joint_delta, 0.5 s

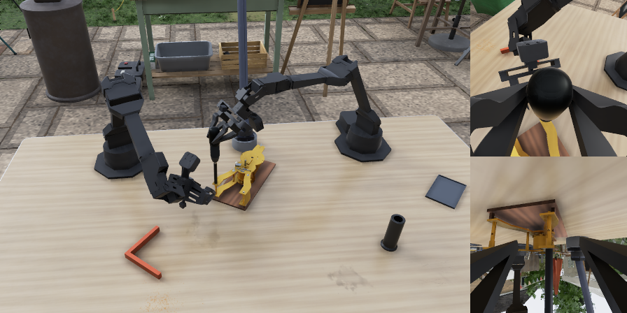R joints 24 27 100 53 84 46, 337 -169 77, -57 62 -54, -71 -70 -5, 65. L joints 68 31 54 0 46 0, 307 -138 252, 28 -70 -65, -93 -38 1, 34. Camera 1282 -183 918, -79 9 -60, 11 99 0

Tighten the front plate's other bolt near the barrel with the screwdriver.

L500500497500503500490
